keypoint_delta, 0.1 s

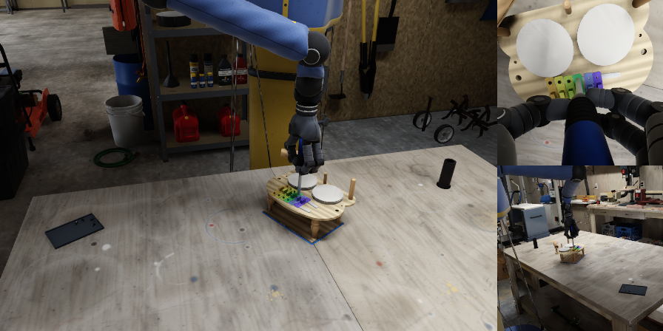R 154 610 1039, -3 100 -6, 44 -3 -90, 10, tips 0 -19 157, 15 15 159, -15 14 159. Base. Camera 793, 0 50 87, 100 0 0

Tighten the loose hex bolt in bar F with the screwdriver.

R500503501504500491495501508t500515490i500487493m500490495 B500500500
